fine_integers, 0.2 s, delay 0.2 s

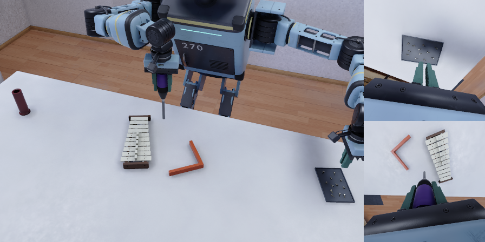R 491 -39 269, 0 -1 -100, 26 -96 1, 38. L 481 607 107, -1 -1 -100, -97 -25 1, 8. Base. Camera 1372 341 965, -70 -25 -67, -33 94 0
49081,-3944,26889,31052,4142,-89,3760,48144,60695,10672,24772,-19108,27,792,0,0,0

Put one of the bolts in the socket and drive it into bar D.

49062,-3949,27016,31056,4142,-87,146,48450,61910,10668,25414,-18289,55,896,0,-1,0
